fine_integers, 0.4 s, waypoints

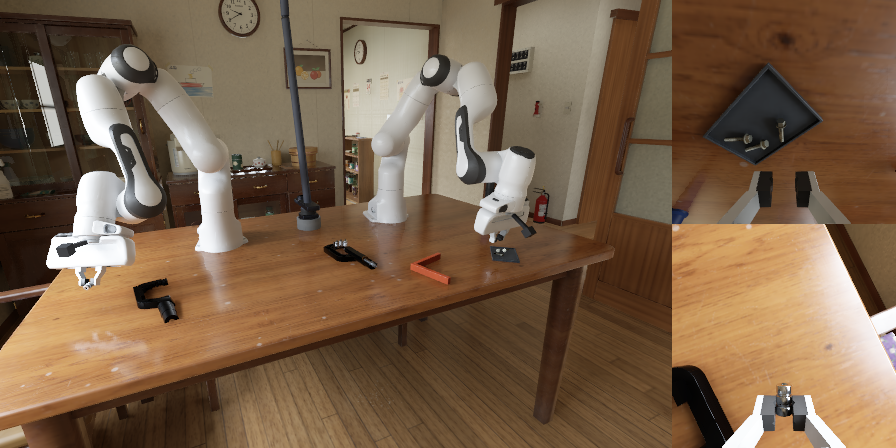R 369 -705 833, 46 -17 -87, -35 -94 0, 13. L 574 442 822, -18 -1 -98, 7 -100 0, 19. Camera 1354 -440 1218, -88 37 -30, 39 92 -3
36888,-70498,83298,29117,-5239,7562,1328,57358,44218,82209,31240,1074,-2787,1859

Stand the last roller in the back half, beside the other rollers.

37201,-61904,86148,29825,-6404,4333,27,57372,44243,82216,31248,1074,-2804,1859
